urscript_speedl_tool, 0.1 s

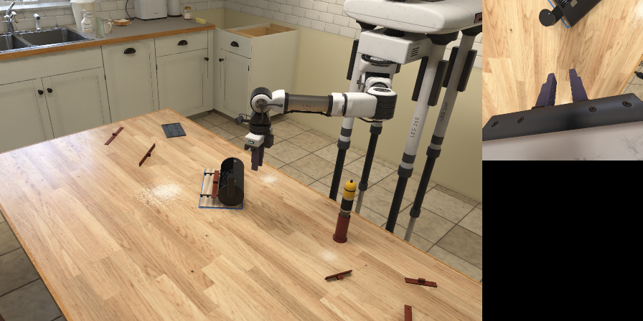R 76 666 1138, 0 100 0, 46 1 89, 24. Base. Camera 891, 2 50 87, 100 -4 0

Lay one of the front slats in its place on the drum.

speedl(in_tool([-0.214, -0.072, -0.010, -0.06, 0.08, 0.42]), a=5)
rq_move(200)
set_base([0.000, 0.000, 0.00])
